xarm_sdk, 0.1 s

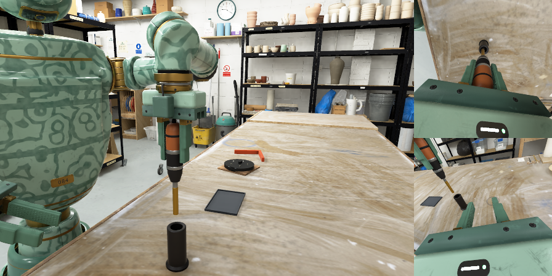R 510 -159 173, 70 65 -29, 68 -74 0, 40. L 543 67 237, -1 0 -100, 97 26 -1, 32. Base. Camera 913 -268 385, -64 74 -23, 76 65 0
right.set_servo_cartesian([510.0, -159.2, 172.9, 179.9, -73.1, 42.8])
right.set_gripper_position(309)
left.set_servo_cartesian([542.9, 67.3, 237.1, -179.6, 0.1, 105.1])
left.set_gripper_position(246)
base.move(0.0, 0.0, 0.0)

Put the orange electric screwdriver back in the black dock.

right.set_servo_cartesian([509.9, -159.2, 173.0, 179.9, -73.1, 42.8])
left.set_servo_cartesian([545.1, 65.8, 231.2, -179.6, 0.1, 105.1])
left.set_gripper_position(169)
